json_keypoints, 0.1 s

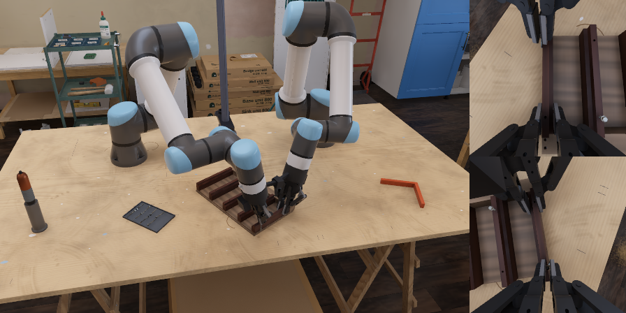R 598 2 827, -15 24 -96, 94 34 -6, 6. L 532 99 803, 16 -29 -94, -87 -49 0, 15. Camera 1469 -268 1615, -83 18 -53, 20 98 1
{"right": {"points": [615.7, -26.6, 942.5, 586.0, -2.1, 828.1, 610.2, 6.8, 826.6]}, "left": {"points": [512.4, 133.7, 916.3, 516.8, 90.7, 803.0, 547.6, 108.2, 803.0]}}

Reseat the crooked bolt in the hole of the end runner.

{"right": {"points": [616.9, -26.2, 945.1, 589.6, -0.9, 830.6, 608.8, 6.2, 829.4]}, "left": {"points": [512.5, 133.6, 916.2, 523.5, 94.6, 802.8, 540.9, 104.5, 802.8]}}
